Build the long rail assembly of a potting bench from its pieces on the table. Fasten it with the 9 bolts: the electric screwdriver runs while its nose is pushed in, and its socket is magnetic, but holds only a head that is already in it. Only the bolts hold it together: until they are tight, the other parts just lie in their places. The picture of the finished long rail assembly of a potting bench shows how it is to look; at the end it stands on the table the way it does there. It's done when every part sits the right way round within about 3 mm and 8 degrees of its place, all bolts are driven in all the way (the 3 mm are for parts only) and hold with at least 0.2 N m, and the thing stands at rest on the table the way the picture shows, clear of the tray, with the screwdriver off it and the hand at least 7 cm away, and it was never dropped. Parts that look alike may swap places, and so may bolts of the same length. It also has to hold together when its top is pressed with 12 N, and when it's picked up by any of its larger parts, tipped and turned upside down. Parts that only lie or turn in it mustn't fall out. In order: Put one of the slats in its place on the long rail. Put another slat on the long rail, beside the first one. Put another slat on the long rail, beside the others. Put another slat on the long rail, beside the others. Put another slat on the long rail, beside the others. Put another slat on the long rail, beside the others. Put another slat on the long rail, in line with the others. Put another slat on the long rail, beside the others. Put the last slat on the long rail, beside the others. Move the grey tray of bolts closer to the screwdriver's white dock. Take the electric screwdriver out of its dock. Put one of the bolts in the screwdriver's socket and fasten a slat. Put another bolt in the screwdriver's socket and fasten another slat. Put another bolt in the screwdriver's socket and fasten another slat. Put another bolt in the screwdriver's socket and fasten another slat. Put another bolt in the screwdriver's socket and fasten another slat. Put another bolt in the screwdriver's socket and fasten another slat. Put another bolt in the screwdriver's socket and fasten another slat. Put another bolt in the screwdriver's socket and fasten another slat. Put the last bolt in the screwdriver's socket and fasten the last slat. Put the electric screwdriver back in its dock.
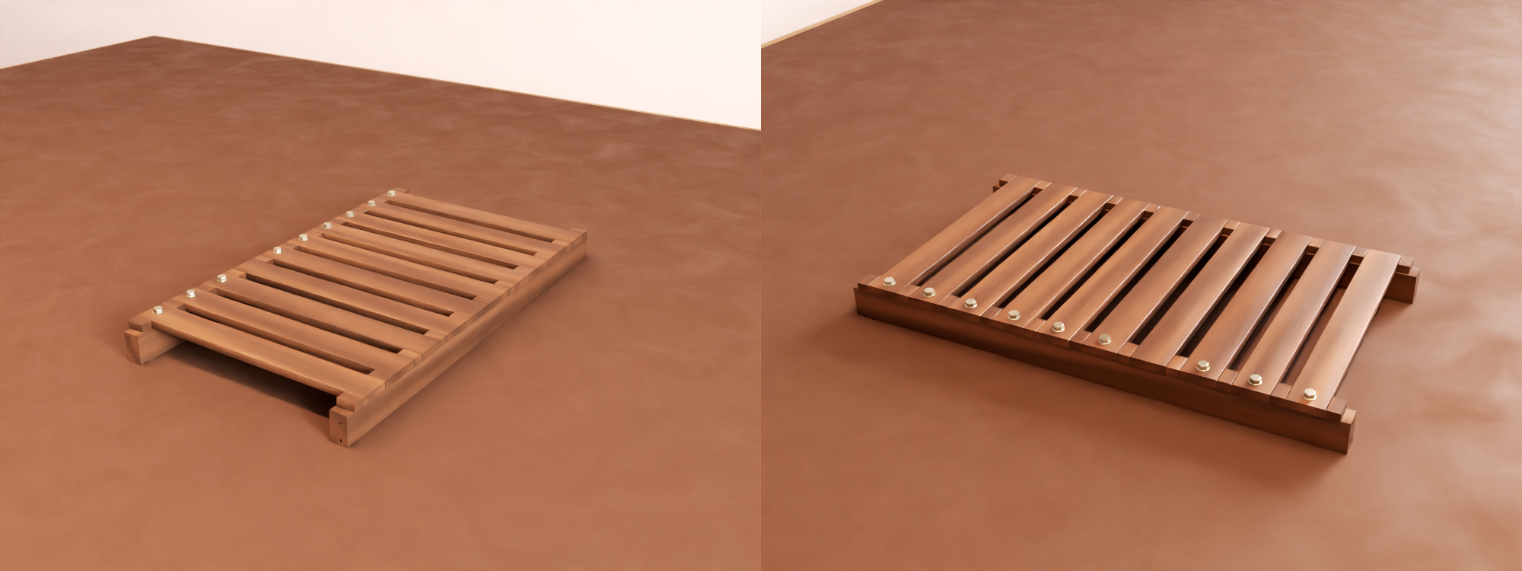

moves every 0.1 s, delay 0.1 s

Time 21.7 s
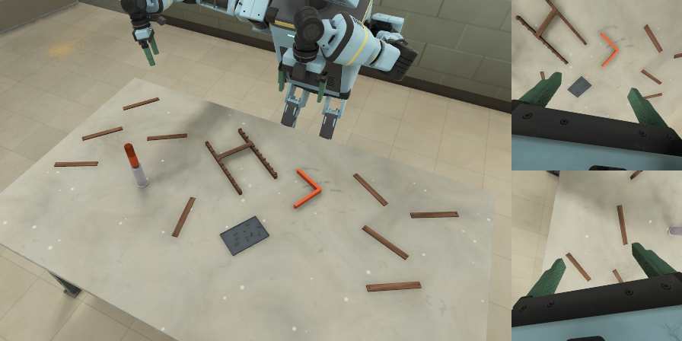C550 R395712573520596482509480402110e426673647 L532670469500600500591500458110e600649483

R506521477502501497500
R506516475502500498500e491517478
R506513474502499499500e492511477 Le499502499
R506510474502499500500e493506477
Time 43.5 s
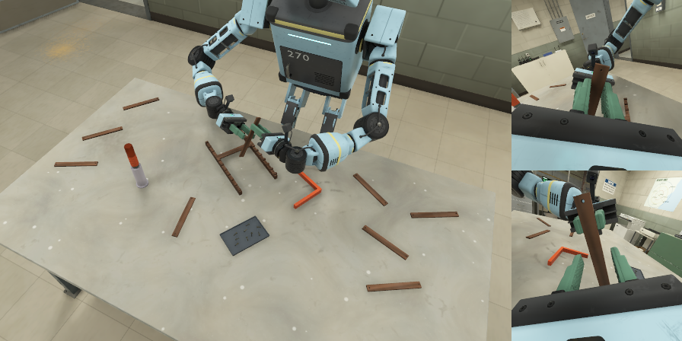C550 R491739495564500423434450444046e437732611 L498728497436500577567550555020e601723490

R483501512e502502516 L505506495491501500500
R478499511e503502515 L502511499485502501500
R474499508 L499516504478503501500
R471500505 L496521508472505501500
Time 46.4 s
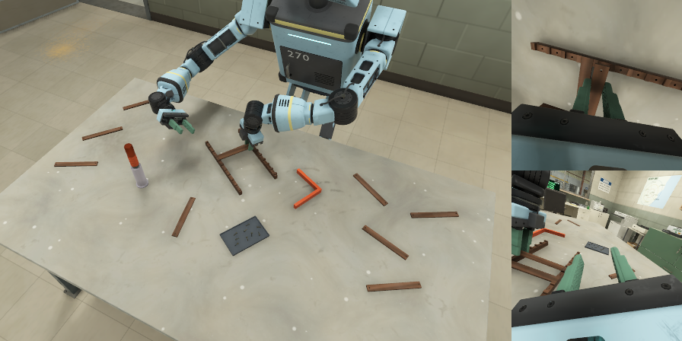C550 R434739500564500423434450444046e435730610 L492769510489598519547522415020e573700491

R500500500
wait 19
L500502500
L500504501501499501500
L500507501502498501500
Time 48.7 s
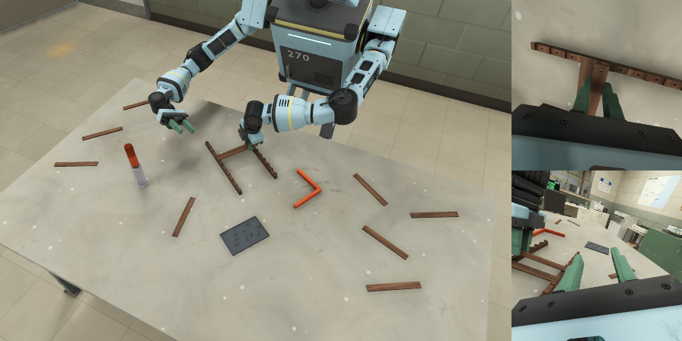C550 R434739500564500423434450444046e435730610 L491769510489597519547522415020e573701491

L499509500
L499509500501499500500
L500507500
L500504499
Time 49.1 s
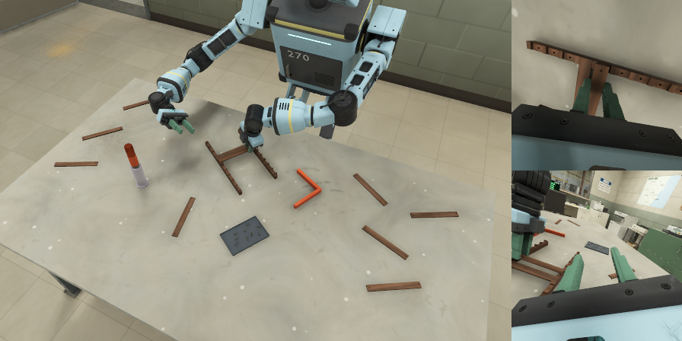C550 R434739500564500423434450444046e435730610 L491773510488597521549524416020e573703492

L500502498
L501501498
L501500499499500500500
L501501499498500499500
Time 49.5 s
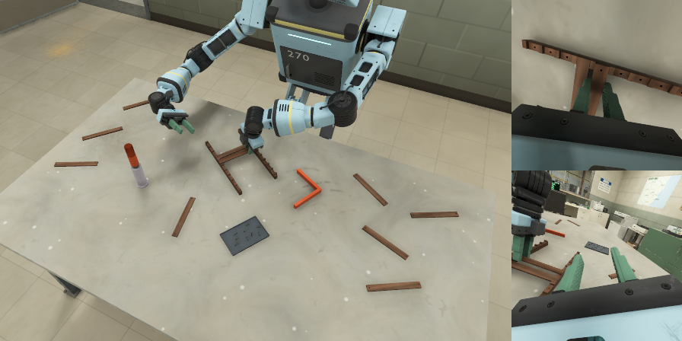C550 R434739500564500423434450444046e435730610 L492774510487597521549524416020e573703492

L500501499498500498500
L500501499498500498500
L500501499498500499500
L500501499499500499500
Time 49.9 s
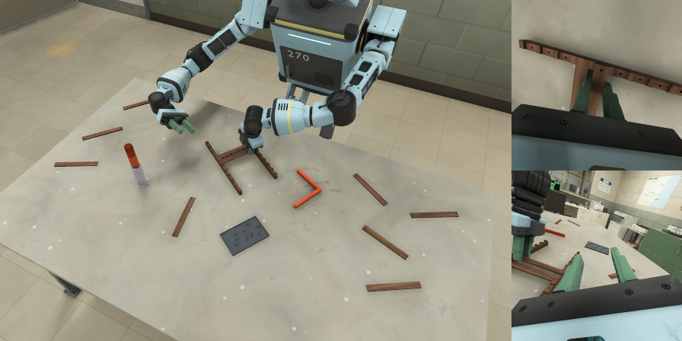C550 R434739500564500423434450444046e435730610 L492774509490598518549521415020e572702492

hold
hold
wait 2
L500500500499500500514
L500500500499500500507
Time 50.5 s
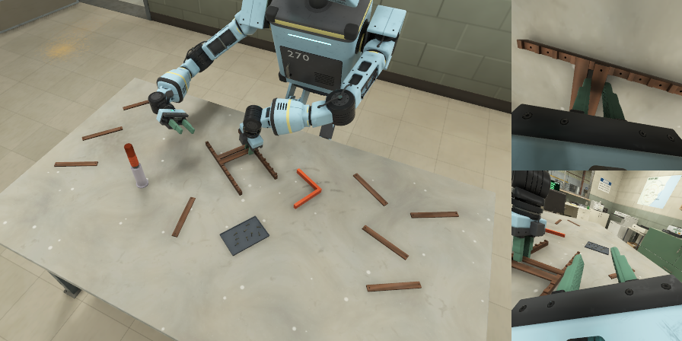C550 R434739500564500423434450444046e435730610 L491774509490598517549520415020e571702493

hold
hold
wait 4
L500499500500500500519
L500494499
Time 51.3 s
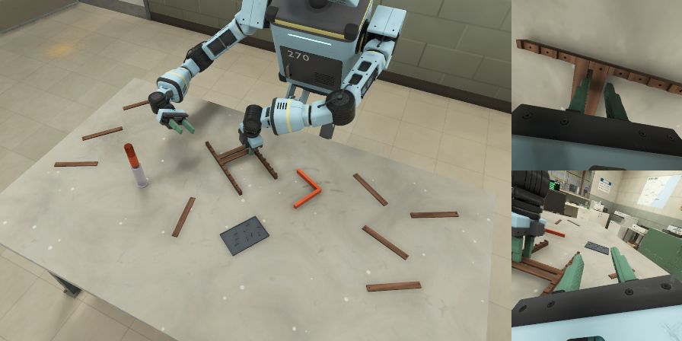C550 R434739500564500423434450444046e435730610 L491774509490598517549519415027e571702493

L500489499499500499500
L498481498497500499500
L495474497496500498500
L493470497495500497500
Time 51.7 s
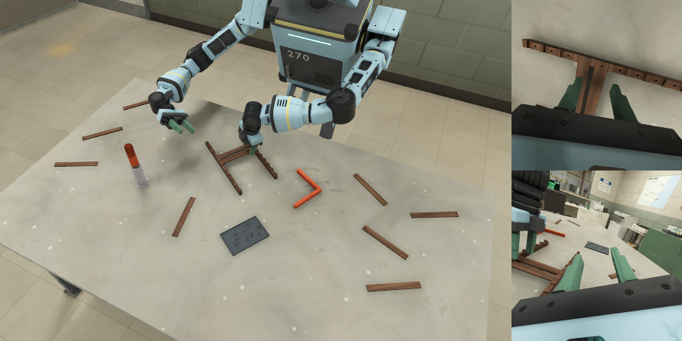C550 R434739500564500423434450444046e435730610 L491768508491599514549516415046e570697492

L492471499494499497500
L494478500495499497500
L496486500497500498500
L498493499
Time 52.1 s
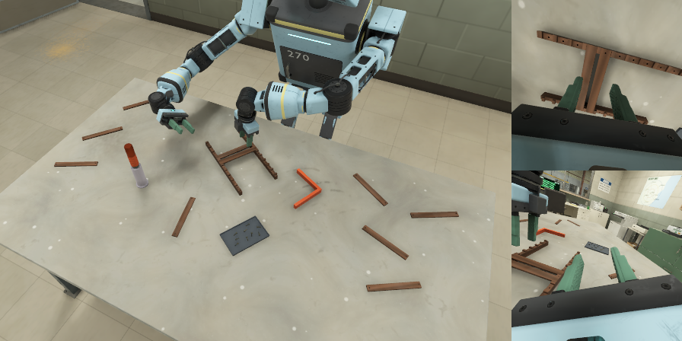C550 R434739500564500423434450444046e435730610 L488757508496600506551508414046e566690494

hold
hold
L500500500499500500500
hold
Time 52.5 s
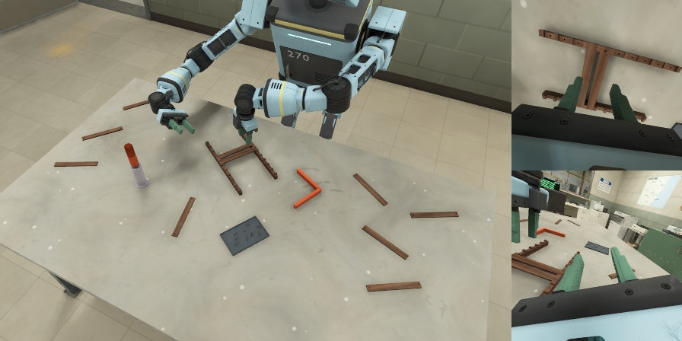C550 R434739500564500423434450444046e435730610 L488756508496600506551507414046e565690494

hold
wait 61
L501500500
L506500499500498500500
L513500496500495499500
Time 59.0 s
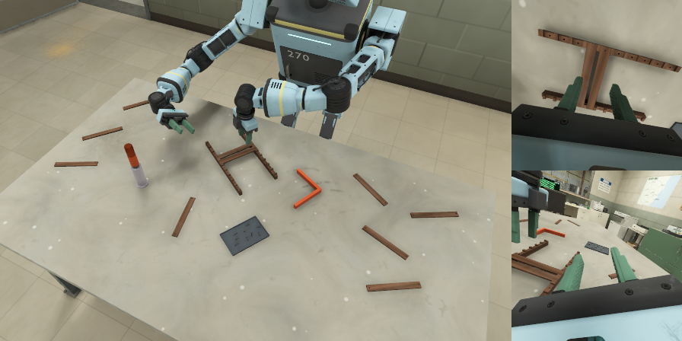C550 R434739500564500423434450444046e435730610 L488756508496600505551506414046e566690493

L524500491500491499500
L533501488500488499500
L542503486500484499500
L547504484500482499500e543496478
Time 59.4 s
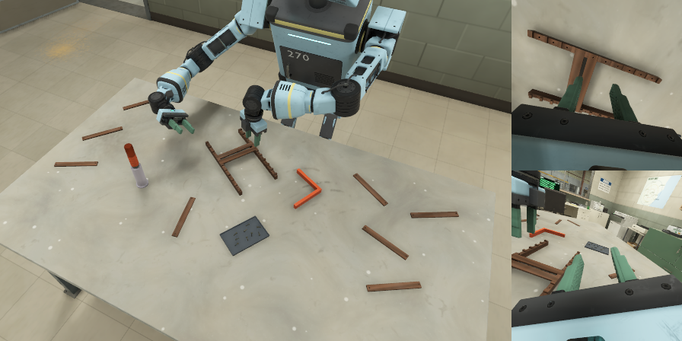C550 R434739500564500423434450444046e435730610 L497756505496600504561506421046e574689488

L549503483501481499500
L550502483501481498500
L550502483500481498500
L550503483500481498500
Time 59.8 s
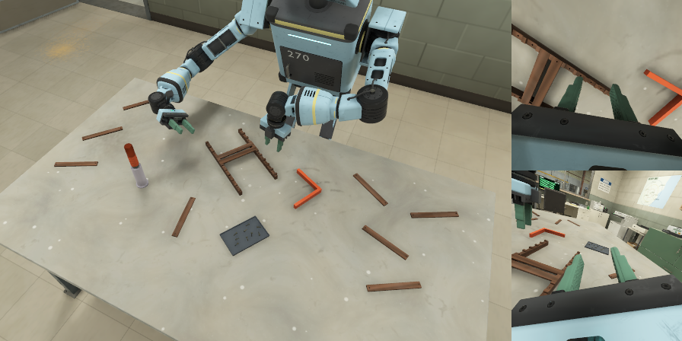C550 R434739500564500423434450444046e435730610 L521757497497600504583505444046e600688478

L550503482500481498500
L550502481500481498500
L550502481500481499500e550495500
L550502482500481499500
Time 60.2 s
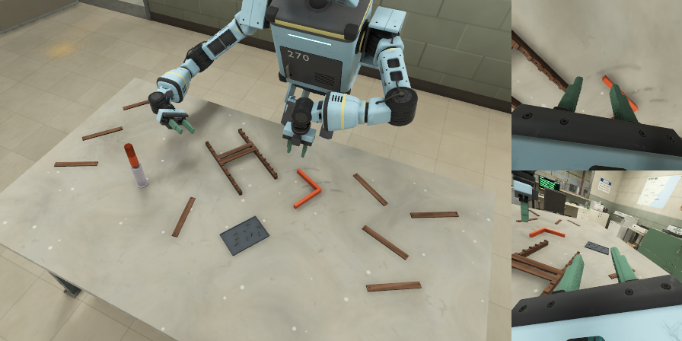C550 R434739500564500423434450444046e435730610 L543758489498600503595503470046e622687476

L550502484500481499500
L551503485500481498500
L551504484500482498500
L551504483500482499500
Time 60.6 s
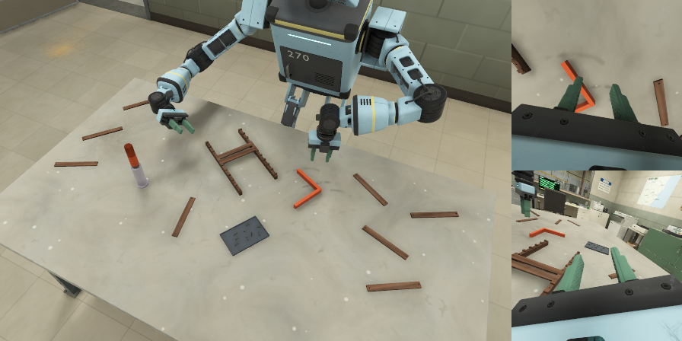C550 R434739500564500423434450444046e435730610 L566759482499600502600501499046e644686481

L551503482499481499500e545495519
L550503482499481499500
L549503483499481499500
L549504484500481499500
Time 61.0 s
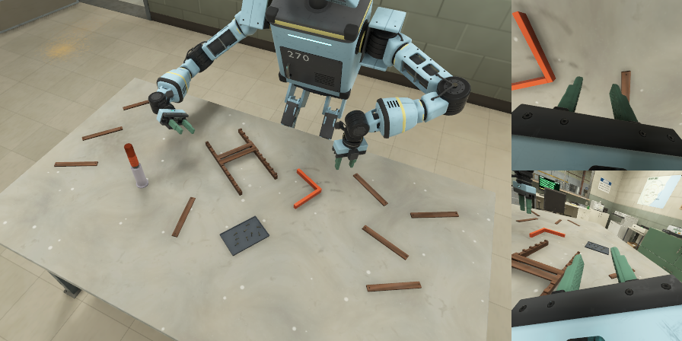C550 R434739500564500423434450444046e435730610 L585761475499600501597501524046e659685488

L544503487500483499500
L537502489499486499500
L526501492499490499500
L517500495500494500500
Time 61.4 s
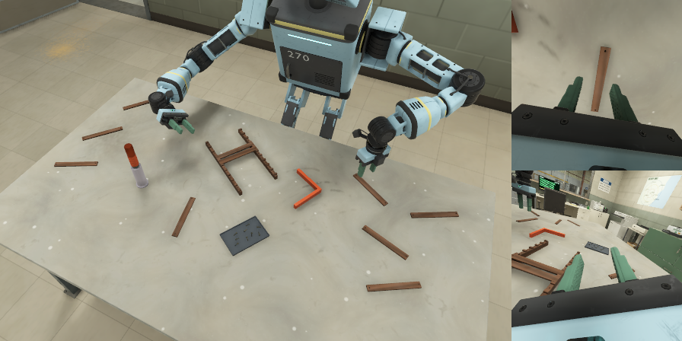C550 R434739500564500423434450444046e435730610 L606762469500600500587500549046e674684499

L508500497500497500500
hold
hold
hold
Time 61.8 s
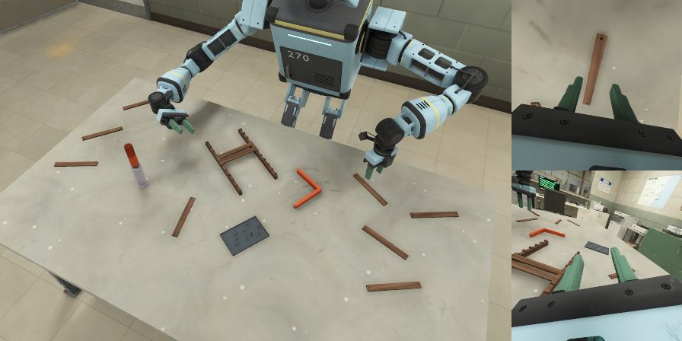C550 R434739500564500423434450444046e435730610 L609762468500600500585500553046e675684501

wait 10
L500501500500500500490
L500503499
L500507497
L500512496
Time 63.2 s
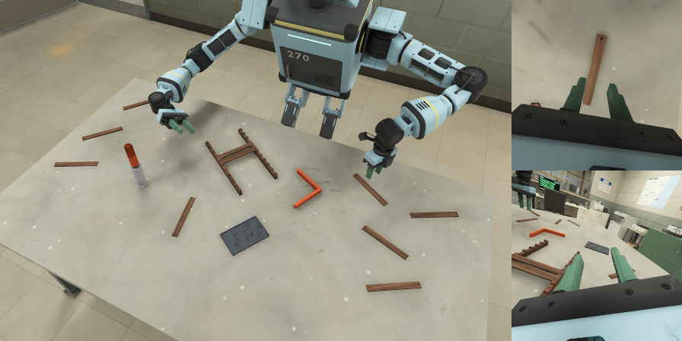C550 R434739500564500423434450444046e435730610 L609763468500600500585500553036e674685500

L501516495e495501495
L502519494
L501520493
L501521495500499500500
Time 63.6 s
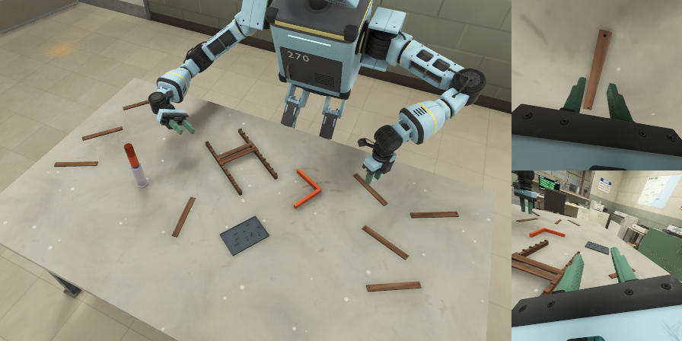C550 R434739500564500423434450444046e435730610 L609770466500600500585500553036e672686498

L501519497
L500515499
L500511500
L500507500
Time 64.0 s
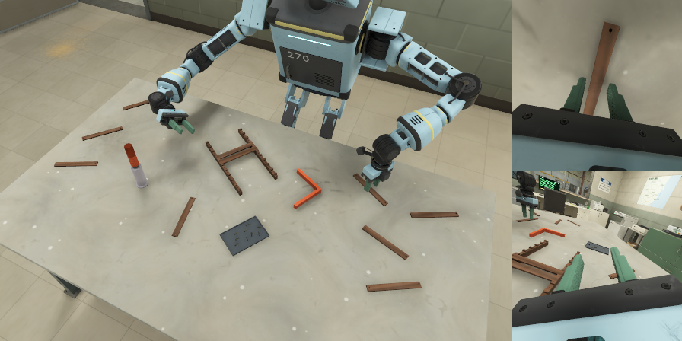C550 R434739500564500423434450444046e435730610 L609778464500600500585500553036e670689496

L500505500
hold
hold
L500499499500500500464
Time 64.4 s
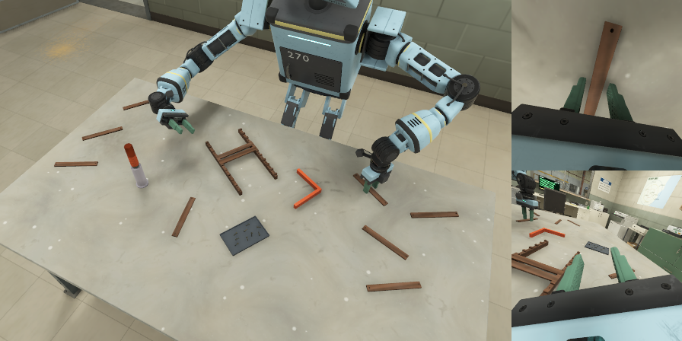C550 R434739500564500423434450444046e435730610 L610780464500600500585500553036e670689496

hold
L500500500
hold
hold
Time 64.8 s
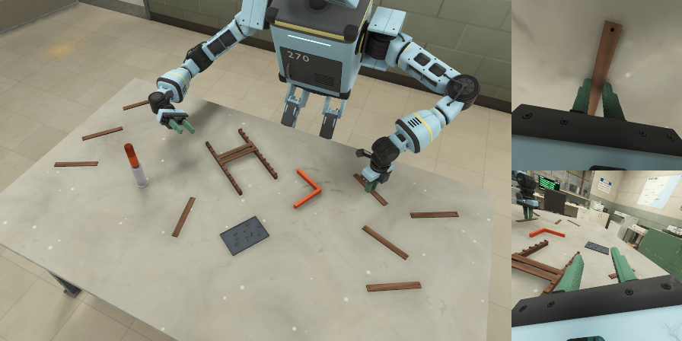C550 R434739500564500423434450444046e435730610 L610780464500600500585500553020e670689496

hold
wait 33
R501500500500500500503 L500499500
R504500500500499500500 L500495500
R509499499500498500495 L498489500
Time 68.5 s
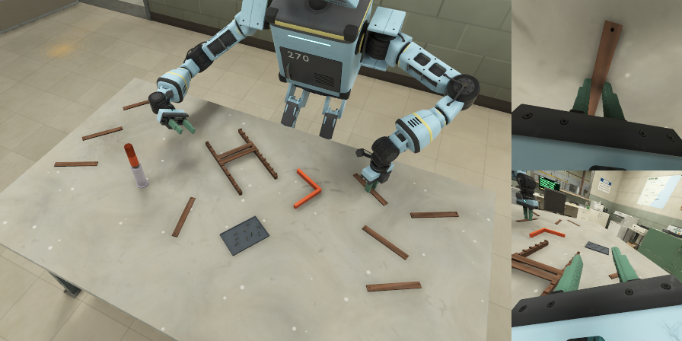C550 R435739500565500424434450444049e435730610 L610779464500600500585500553020e670689496

R516497499500497500500e500497500 L496482500501500501500
R523496499500496500500 L491478501502500504500
R528493498500495500500 L481477504503500508500
R532495499501494500500 L471479507506500511500
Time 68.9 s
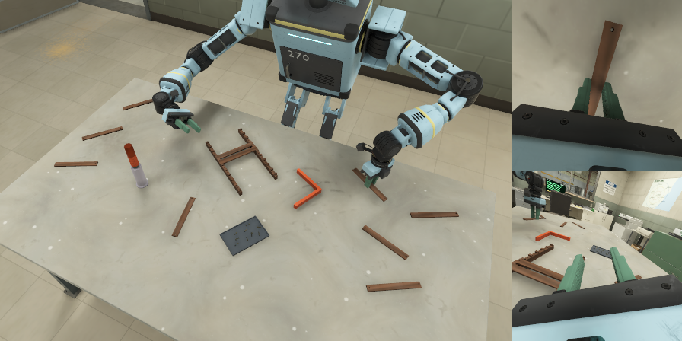C550 R444737500569500428437450440044e436730610 L605770465494600502585504553020e671686497

R531493499500494500500 L458481508508499516500
R531494498500494500500 L450486509510499520500
R532494498500494500500 L447488510510500521500
R532493498500495500500 L447486510510500522500
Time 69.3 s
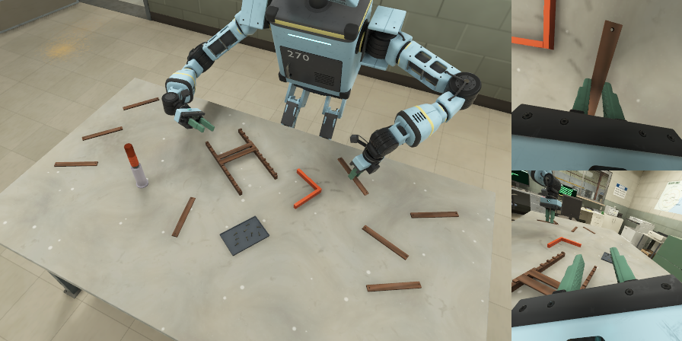C550 R458734499575500434443450435044e436731610 L585763469468593515581519555020e667688494

R531493498500495500500 L447486511511499522500e486508491
R532493498500494500500 L447486511511499522500
R531493498500494500500 L447484511511499522500
R531494498500494500500e500501492 L447484511511499522500
